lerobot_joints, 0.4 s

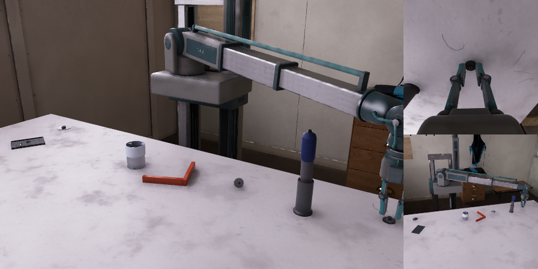R joints -66 86 267 264 0 -86 -113, 458 895 31, 0 0 -100, 2 100 0, 22. Torso joints 605. Base. Camera 1387 972 515, -78 -53 -34, -56 83 0
{"j1.pos": -65.6, "j2.pos": 85.6, "j3.pos": 266.5, "j4.pos": 263.5, "j5.pos": -0.3, "j6.pos": -85.5, "j7.pos": -113.1, "grip.pos": 23, "t1.pos": 605.0, "forward.pos": 0.0, "left.pos": 0.0, "turn_left.pos": 0.0}

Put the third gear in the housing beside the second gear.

{"j1.pos": -65.6, "j2.pos": 85.2, "j3.pos": 267.1, "j4.pos": 264.1, "j5.pos": -0.4, "j6.pos": -85.1, "j7.pos": -113.2, "grip.pos": 23, "t1.pos": 605.0, "forward.pos": 0.0, "left.pos": 0.0, "turn_left.pos": 0.0}
